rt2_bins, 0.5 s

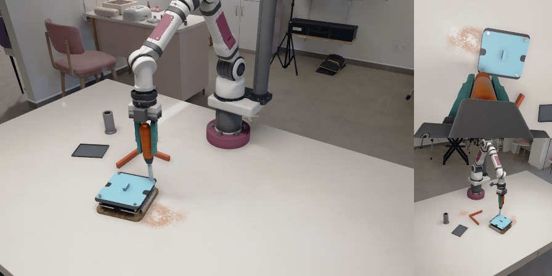R 411 -35 924, 13 5 -99, 34 -94 0, 31. Camera 973 529 1455, -71 -46 -53, -54 84 0

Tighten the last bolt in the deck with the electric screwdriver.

0 130 121 135 140 132 128 255
